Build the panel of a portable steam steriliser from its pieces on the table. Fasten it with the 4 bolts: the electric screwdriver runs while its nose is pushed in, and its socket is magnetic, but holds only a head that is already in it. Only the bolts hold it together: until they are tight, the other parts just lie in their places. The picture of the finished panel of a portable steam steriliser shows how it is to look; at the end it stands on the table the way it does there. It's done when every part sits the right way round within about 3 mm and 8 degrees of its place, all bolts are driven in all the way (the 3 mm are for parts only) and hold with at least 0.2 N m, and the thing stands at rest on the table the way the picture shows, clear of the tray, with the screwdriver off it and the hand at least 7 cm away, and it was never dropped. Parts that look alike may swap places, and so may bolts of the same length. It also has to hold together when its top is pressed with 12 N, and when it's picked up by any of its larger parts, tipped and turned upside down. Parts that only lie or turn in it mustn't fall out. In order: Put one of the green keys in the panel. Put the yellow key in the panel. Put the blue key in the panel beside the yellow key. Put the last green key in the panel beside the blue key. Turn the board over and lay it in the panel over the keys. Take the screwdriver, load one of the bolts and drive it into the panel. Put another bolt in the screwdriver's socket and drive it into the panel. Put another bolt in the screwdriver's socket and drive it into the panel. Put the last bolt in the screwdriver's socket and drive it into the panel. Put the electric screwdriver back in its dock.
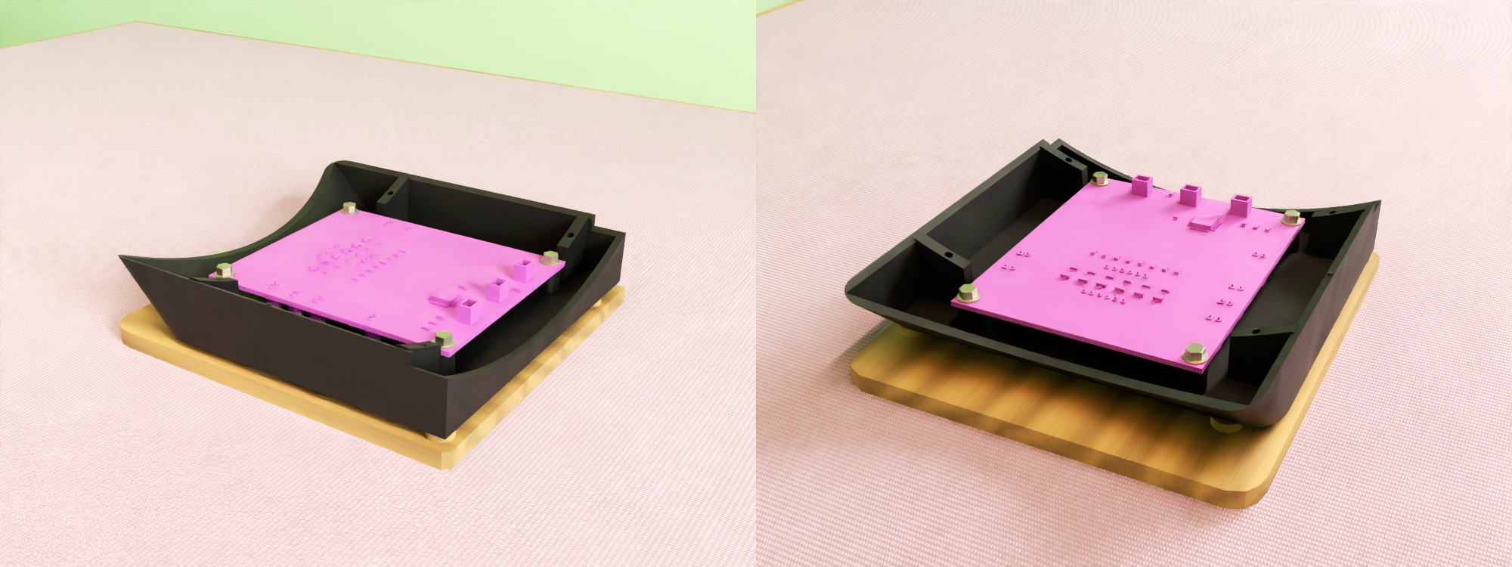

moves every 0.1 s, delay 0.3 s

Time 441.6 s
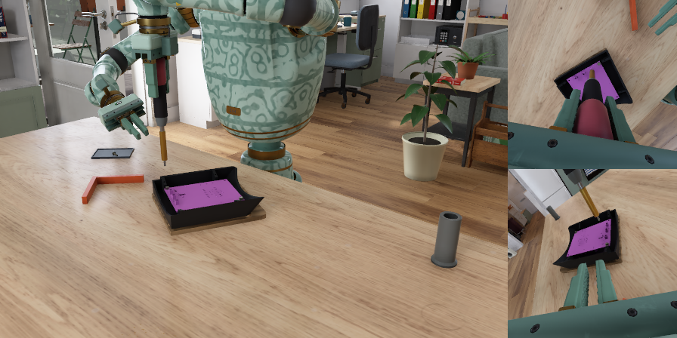C523 R433604553563538432422531446012e388575661 L453571514500600499536501593034e525523516

R492506514520512493500 L509517476
R491506514520513494500 L505516487
R491505515519513494500 L503512496
R491506516519513493500 L501507501
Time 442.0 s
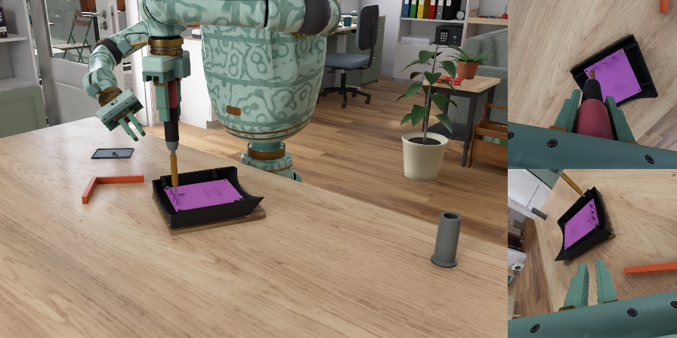C523 R429607559558551437421554471012e384568664 L461579497499600500536500593034e532527514

R492506515518513494500 L500503502
R492506514518514495500
R492506514518516495500
R493505514517516496500e496489501
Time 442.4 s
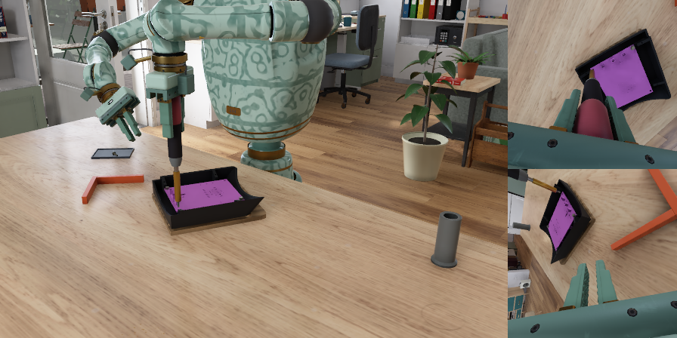C523 R424610565552564444424565504012e381562666 L463585494499600500536501593034e533531513

R492505514516516496500
R491505514516517497500 L501498501
R491505514517518497500
R492505514516518497500
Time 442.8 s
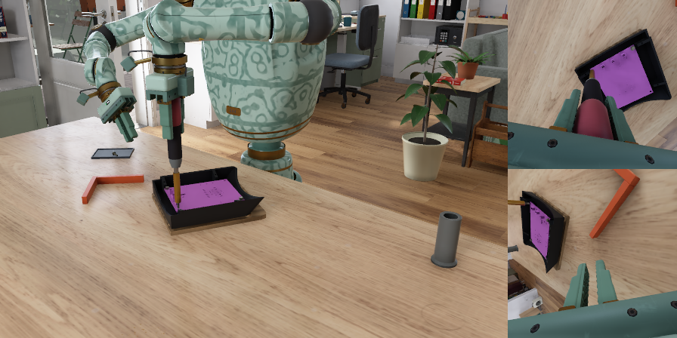C523 R421613571544575451434564539012e380558667 L462586494499600500536501593034e533531513

R492506515515518498500
R492506515515518498500
R492505514514519499500
R491505513513520500500
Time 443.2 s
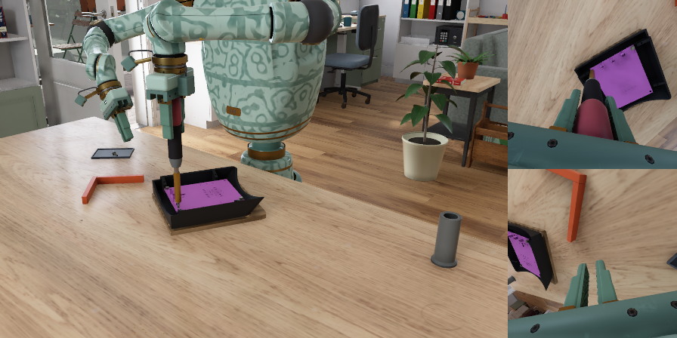C523 R416615577536584460451553569012e379555668 L463586494499600500536501593034e533531513

R491505514513520501500
R491505515513520501500
R491505515512520501500
R491505516512521501500e499495499
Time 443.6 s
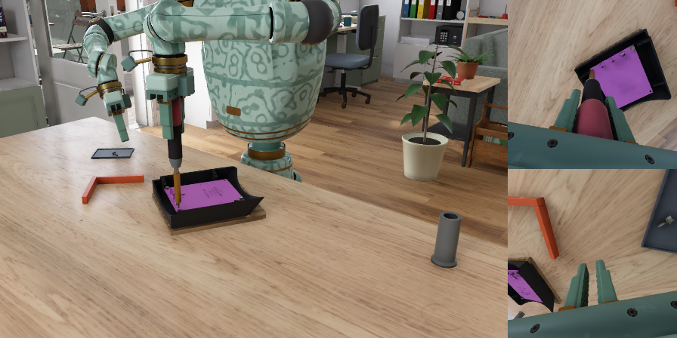C523 R412618583527591470476537590012e379553668 L463586494499600500536501593034e533531513

R491504515511521503500
R491504514510521504500
R491505514509521504500
R490505515509521504503
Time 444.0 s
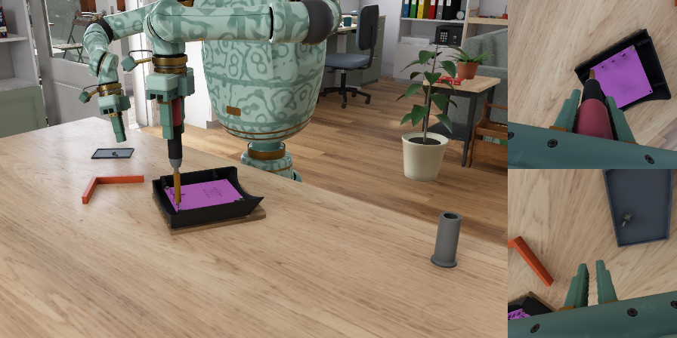C523 R408621589517597481506518598012e378552668 L463586494499600500536501593034e533531513

R491505515509521505500
R493506513508519504495
R495509510506514503500
R497511506504509502500
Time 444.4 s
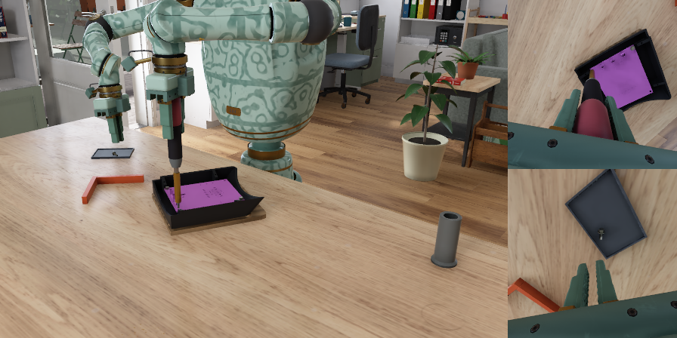C523 R403623596507599491537506593015e378551668 L463586494499600500536501593034e533531513

R499510503502504501500
R500508502
R500505501
hold
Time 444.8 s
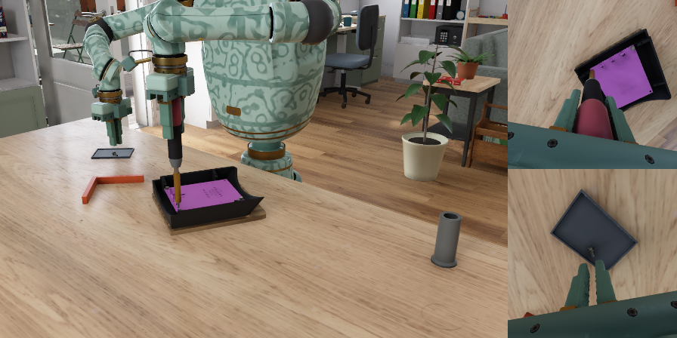C523 R400627600501600500556500583010e379553667 L463586494499600500536501593034e533531513

hold
hold
hold
hold
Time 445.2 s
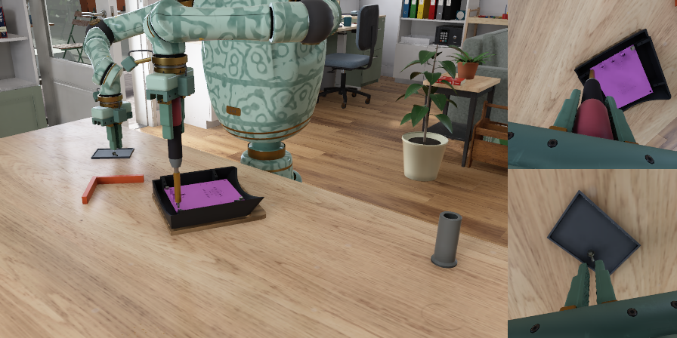C523 R400629600500600500557500582010e379554666 L463586494499600500536501593034e533531513

hold
hold
hold
hold
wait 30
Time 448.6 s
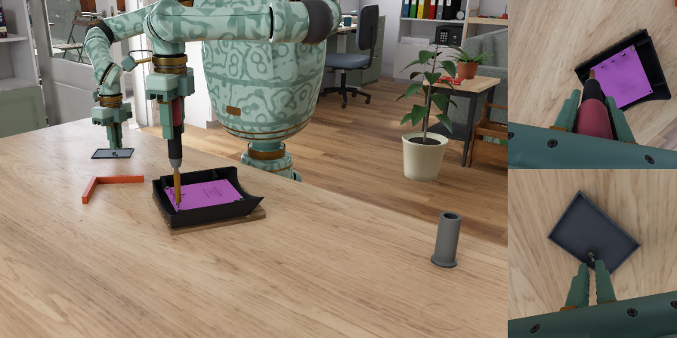C523 R400629600500600500557500582010e379554666 L463586494499600500536501593034e533531513

hold
hold
hold
hold
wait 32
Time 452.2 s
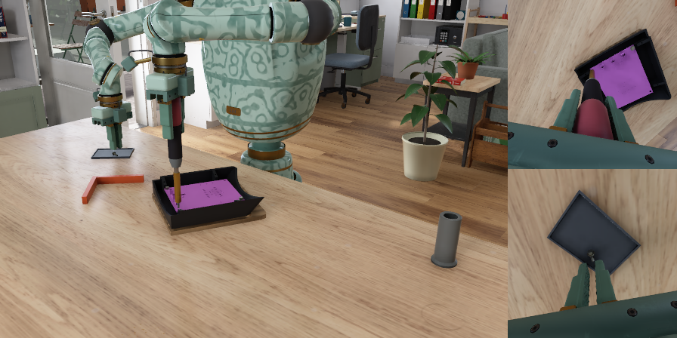C523 R400629600500600500557500582010e379554666 L463586494499600500536501593034e533531513

hold
hold
hold
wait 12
R501501501 L500499501
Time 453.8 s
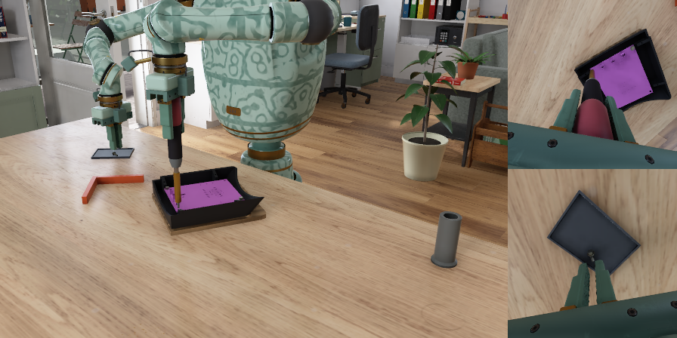C523 R400629600500600500557500582010e379554666 L463586494499600500536501593034e533531513

R501503501 L501500501
R500506501 L501501501
R500508501 L501501501
R500508500 L500501501
R501507500 L500501501
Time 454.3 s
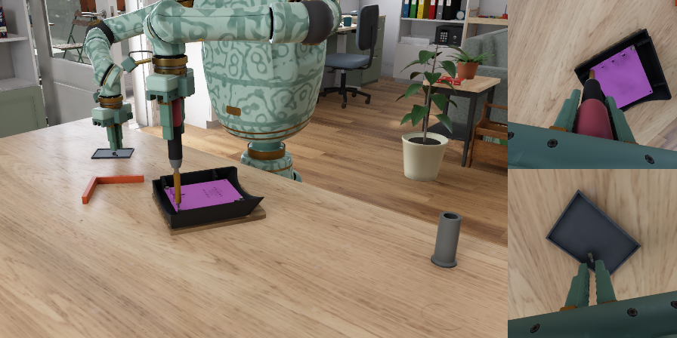C523 R400631600500600500557500582010e379555666 L463586494499600500536501593034e533531513

R501505500 L500500502
R500503500
R500501502
R500500504
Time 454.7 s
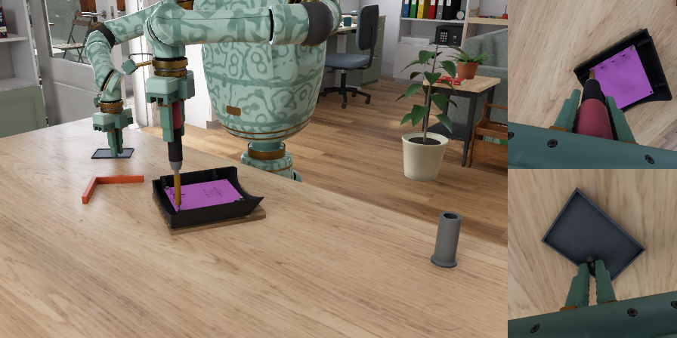C523 R400634600500600500557500582010e380556666 L463587494499600500536501593034e533532513

R499500505
R498500506
R498500506
R499500505
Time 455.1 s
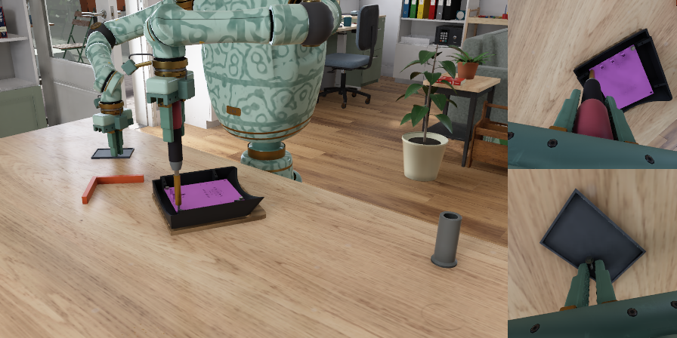C523 R400635601500600500557500582010e380557666 L463587494499600499536501593034e533532513

R500501503
R500501501
R501501500
R502501500
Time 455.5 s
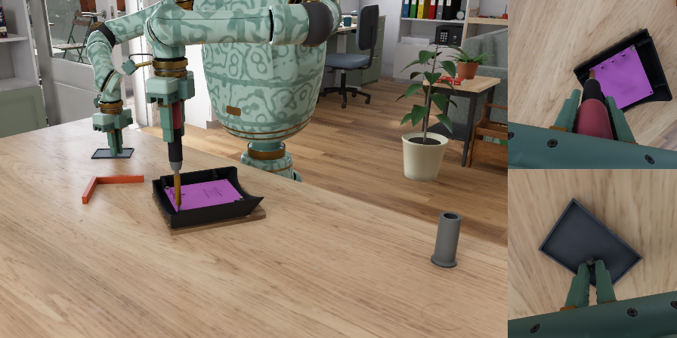C523 R399635603500600500557500582010e379557669 L463587494499600499536501593034e533532513

R501501500
hold
R500500500500500500490
hold
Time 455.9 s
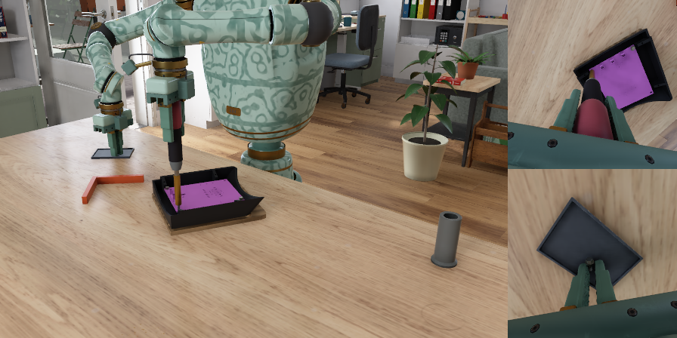C523 R399636603500600500557500582010e380557668 L463587494499600499536501593034e533532513

R501500501
hold
hold
hold
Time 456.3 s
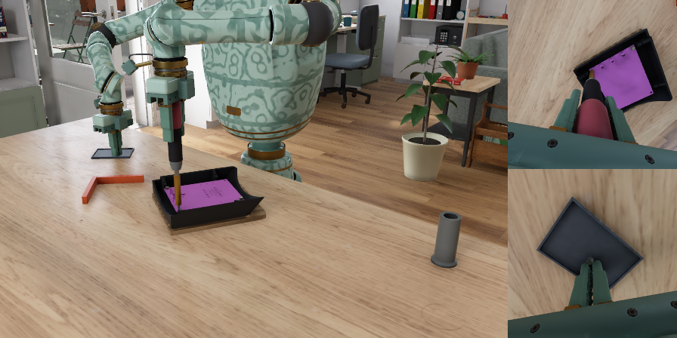C523 R399636603500600500557500582004e380557668 L463587494499600499536501593034e533532513

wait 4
L500499501
L500501501
L500504501
L500505501
L500505501
L500506500
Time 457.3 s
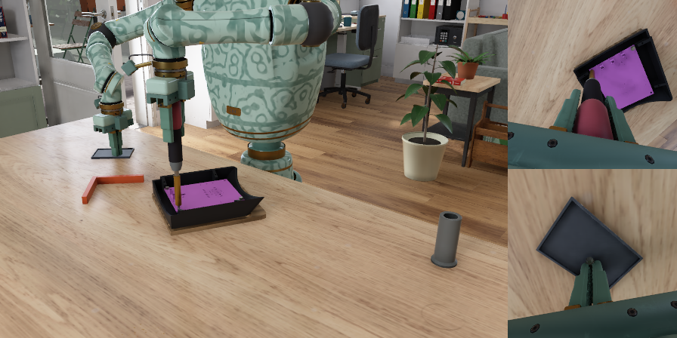C523 R400636603500600500557500582004e380557668 L463588494499600499536501593034e533532513

L500506500
hold
L500504500
L500505500
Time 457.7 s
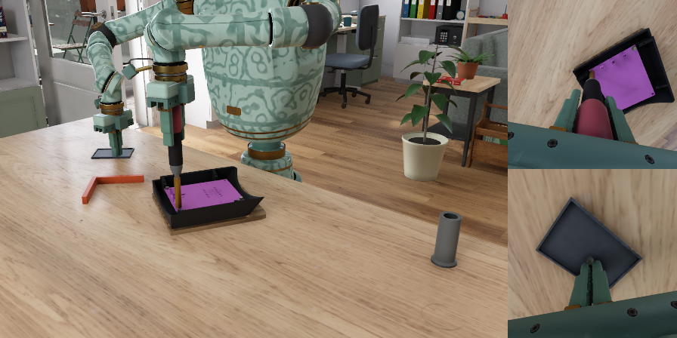C523 R400636603500600500557500582004e380557668 L463590494499600499536501593034e533533513

hold
L500506501
hold
hold
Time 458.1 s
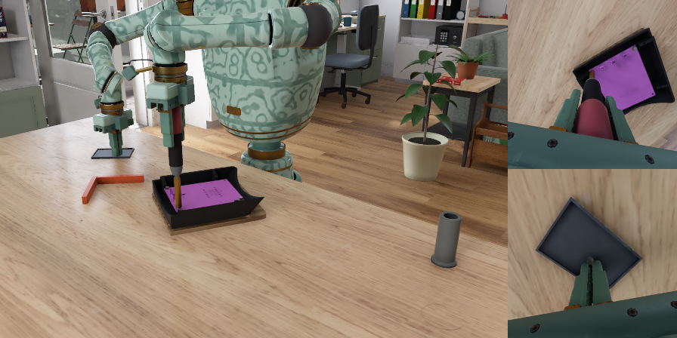C523 R400636603500600500557500582004e380557668 L463590494500600499536501593034e533533513

hold
hold
L501506500
hold
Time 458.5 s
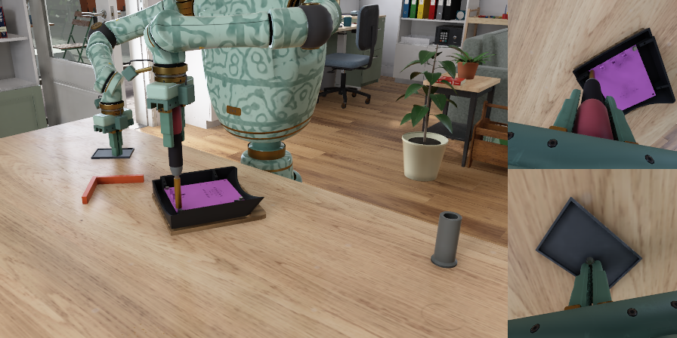C523 R400636603500600500557500582004e380557668 L462590495500600499536501593034e533533513

hold
L500506500
hold
hold
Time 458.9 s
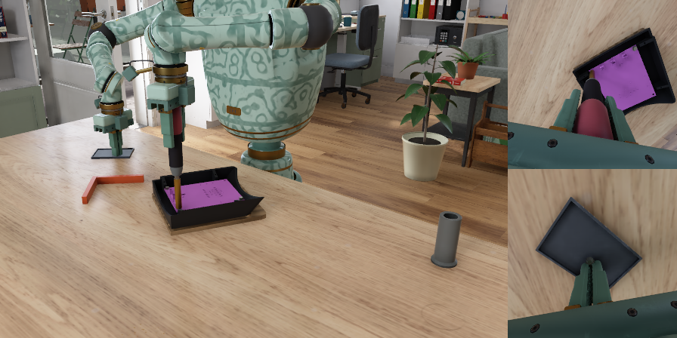C523 R400636603500600500557500582004e380557668 L463591494499600499536501593034e533533513

hold
L500506500
hold
hold
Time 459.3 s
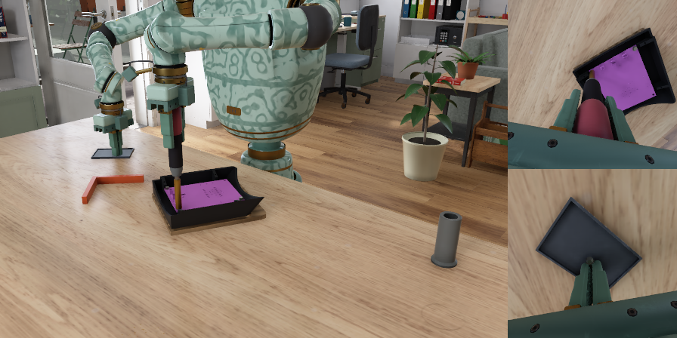C523 R400636603500600500557500582004e380557668 L463591494499600499536501593034e533534513

L500506500
hold
L501506501
hold
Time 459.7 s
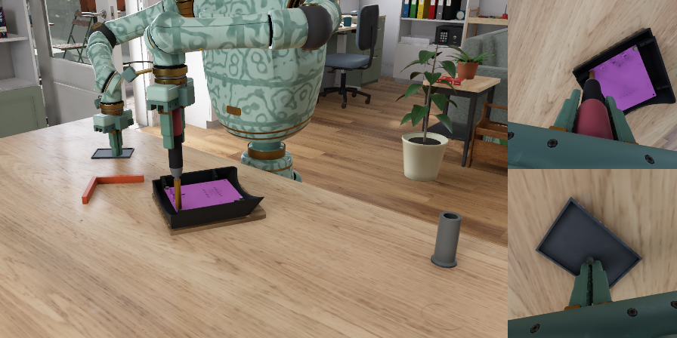C523 R400636603500600500557500582004e380557668 L462591494499600499536501593034e533534513

L500506500
L500506500
hold
hold
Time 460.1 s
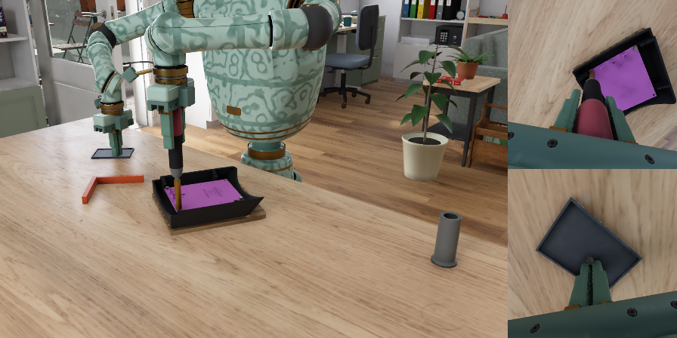C523 R400636603500600500557500582004e380557668 L463591495499600499536501593034e533534513

hold
Le500491500
hold
hold
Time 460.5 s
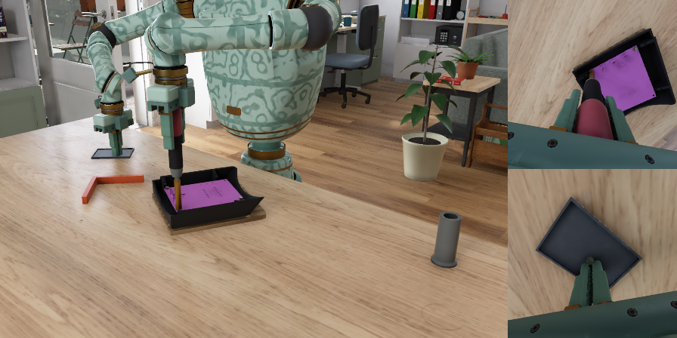C523 R400636603500600500557500582004e380557668 L463591494499600499536501593034e533534513

hold
hold
hold
hold
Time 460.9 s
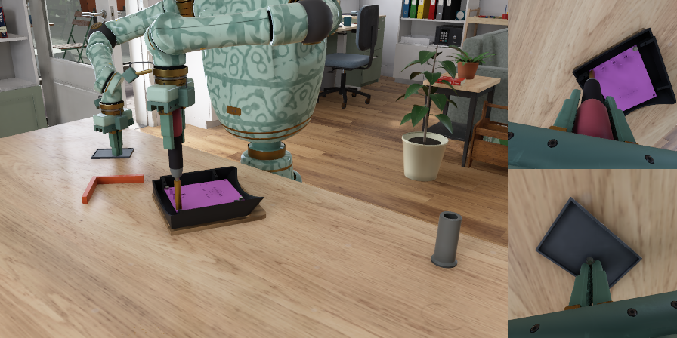C523 R400636603500600500557500582004e380557668 L462591494499600499536501593034e532531513

hold
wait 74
R500498500 L501504500
R499494500 L501499500
R500488499500499500500 L499491502
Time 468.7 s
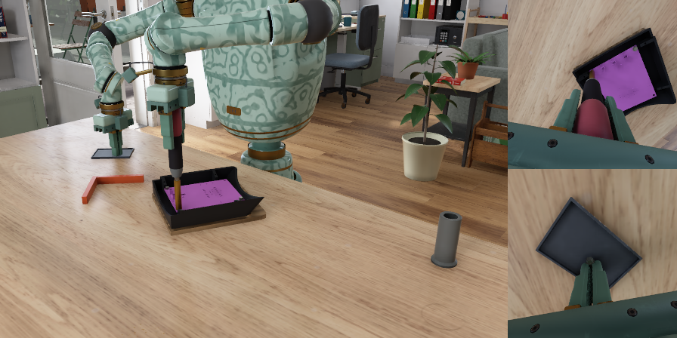C523 R400636603500600500557500582004e380557668 L462591494499600499536501593034e533531513

R502481498499497500500e496488501 L497482506
R503479497497493499500 L492472515
R505484494494487497500 L488472526
R506489489492482496500 L484476534
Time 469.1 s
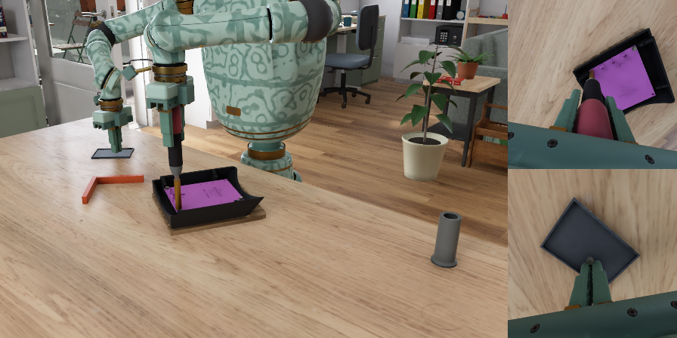C523 R400632603500600500556500583004e379556669 L462589495500600499536501593034e533530513

R507493486492479496500 L482478539
R508495486491479496500 L481478540
R508495485490479495500 L480477541
R508495486490479496500 L480476541
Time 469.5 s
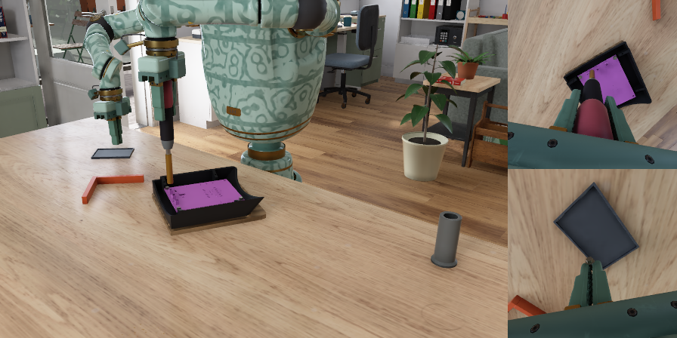C523 R402625599506599491536506593004e378552670 L456578507499600499536501593034e529524514

R509495486490479497500 L480476540
R509494486488479498500 L480476539
R508493487487480499500 L480475539
R508493487487480499500 L480474540
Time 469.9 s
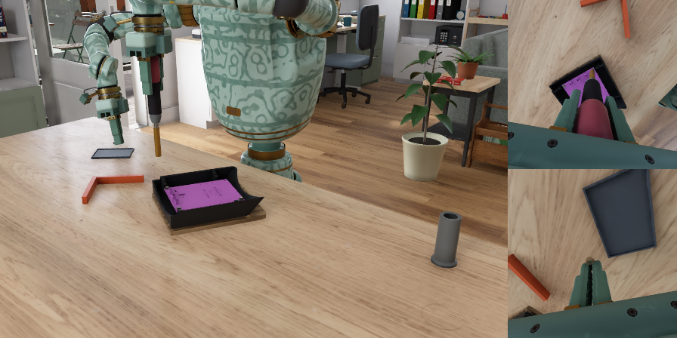C523 R406623592517597481505518598004e378552671 L447568524499600499536501593034e521519518

R509493487487480500500 L480477539
R509493487487480500500e500499500 L481484534
R509493488486480500500 L485491526
R508493487486481501500 L491498517
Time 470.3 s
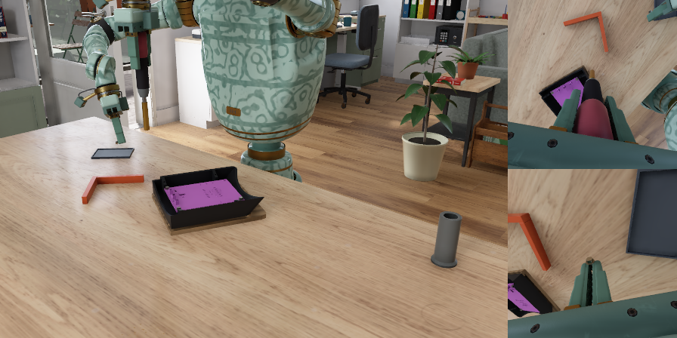C523 R410620586527592470476536590004e378553671 L437558541499600499536501593034e509512524

R508494486485482502500 L496503508
R508494486484482503500 L500504502
R508494486484483503500 L501502500
R508494487483483503500
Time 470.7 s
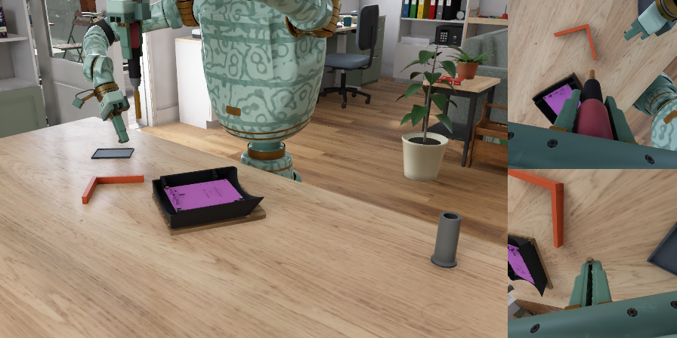C523 R413617580536584461451553569004e379554671 L431555551499600499536501593034e501510531

R508493487483483504500
R508493487483484504500
R508493488483484505500
R509492487482485506500
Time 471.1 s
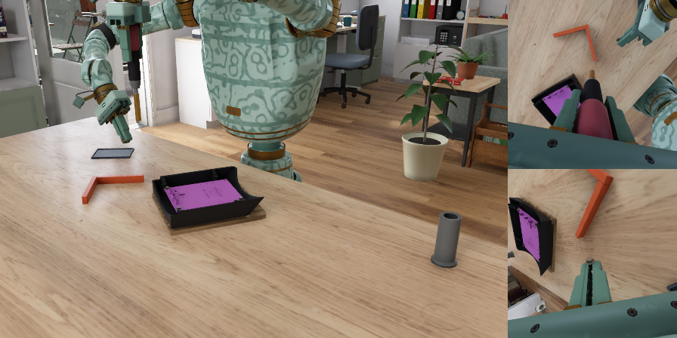C523 R417615574545575451434564538004e379557670 L431557551499600500536501593034e501511531

R509492487481486506500
R508493487481487506500
R508493488481487506500
R509493488480487506500
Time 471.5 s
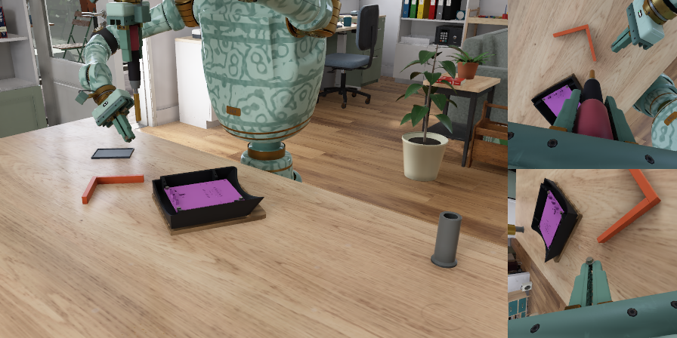C523 R421612568552565444424565504004e381560669 L431557551499600500536501593034e501511531

R509493488480488507500
R509492487480489508500
R509492487480490508500
R507492487479492508500
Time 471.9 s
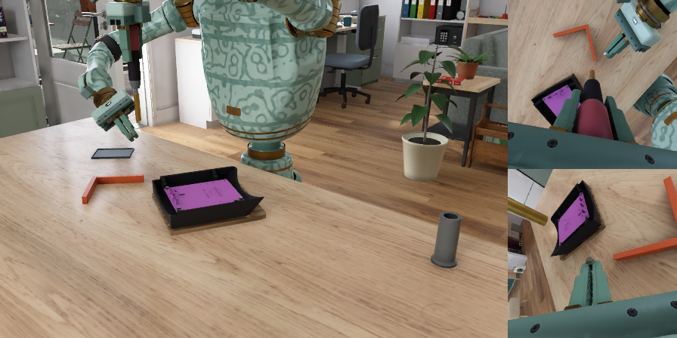C523 R424609563559552438421554470004e383566668 L431557551499600500536501593034e501511531

R507492487478492508500
R507492488479492508500
R507493488480493508500
R507494489482494507500
